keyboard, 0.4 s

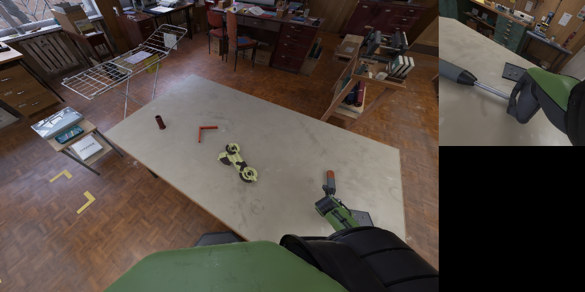R 546 760 152, 16 97 18, 93 -9 -35, 0, tips 17 41 106, 19 54 107, 7 44 64, -10 42 57. Base. Head -5 54. Camera 1531, 0 81 59, 100 0 0

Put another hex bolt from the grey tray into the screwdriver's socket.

> s2 q1
